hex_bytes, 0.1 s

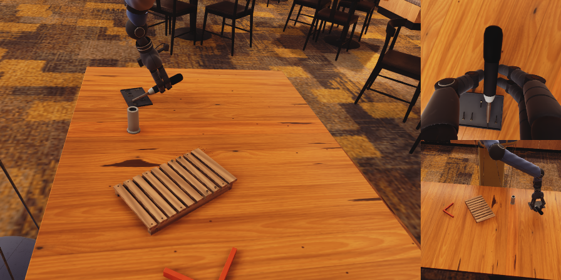R -134 643 1250, 33 92 23, 47 6 -88, 23, tips 0 -23 176, 15 22 178, -15 22 177. Base. Camera 708, 6 58 81, 100 -10 0

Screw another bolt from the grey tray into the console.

85C8008107B27F57F8F20800800800800800800800800800800800800
